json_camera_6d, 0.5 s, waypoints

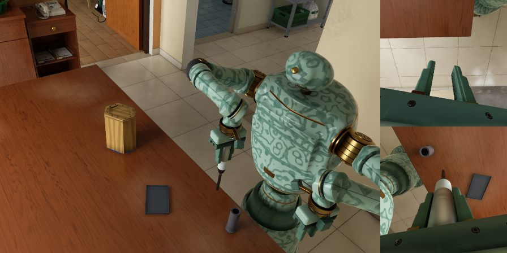R 113 105 1153, -9 78 62, -89 22 -41, 31. L 333 310 982, -9 78 62, 92 -17 35, 30. Base. Camera 1133, 9 -78 -62
{"right": {"position": [0.113, 0.105, 1.153], "rotation": [0.457, 0.584, -0.671, -0.885, 0.223, -0.409], "gripper": 0.031}, "left": {"position": [0.333, 0.310, 0.982], "rotation": [-0.380, -0.604, 0.700, 0.920, -0.171, 0.352], "gripper": 0.030}, "base": [0.000, 0.000, 0.000]}

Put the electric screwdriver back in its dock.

{"right": {"position": [0.185, 0.168, 1.164], "rotation": [0.457, 0.585, -0.670, -0.885, 0.223, -0.409], "gripper": 0.000}, "left": {"position": [0.333, 0.309, 0.982], "rotation": [-0.380, -0.605, 0.700, 0.920, -0.170, 0.352], "gripper": 0.030}, "base": [0.000, 0.000, 0.000]}
